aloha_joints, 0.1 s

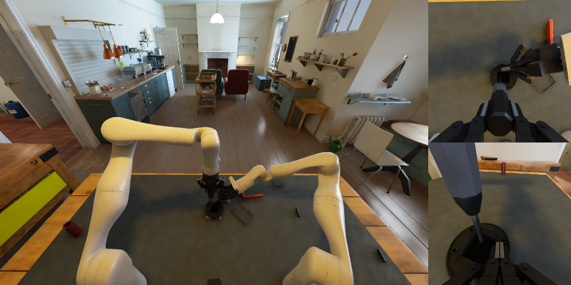R joints -28 80 -61 104 7 29 96, 437 -15 55, -23 82 -52, 96 26 0, 0. L joints 2 46 -77 91 46 80 98, 390 18 224, 0 0 -100, -2 -100 0, 32. Camera -72 0 843, 82 0 -58, 0 -100 0
[0.043, 0.805, -1.338, 1.580, 0.795, 1.395, 1.703, 0.37, -0.486, 1.388, -1.068, 1.807, 0.118, 0.500, 1.682, 0.00]

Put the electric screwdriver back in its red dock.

[0.038, 0.788, -1.350, 1.555, 0.775, 1.424, 1.720, 0.00, -0.481, 1.388, -1.057, 1.806, 0.122, 0.493, 1.681, 0.00]
